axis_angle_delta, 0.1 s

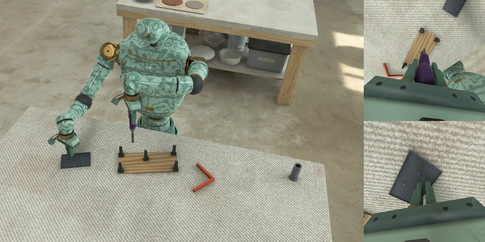R 567 -304 38, 0 0 -100, -36 -93 0, 8. L 521 16 310, 0 -1 -100, -82 -57 0, 35. Base. Camera 1794 445 1441, -76 -12 -65, -21 98 7

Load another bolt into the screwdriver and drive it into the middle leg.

right position: 0.1 0.0 -1.5; rotation: -0.56 -0.82 -0.10 0.1; gripper: 0.9
left position: 0.0 0.0 0.1; gripper: 2.5
base: 0.0 0.0 0.0
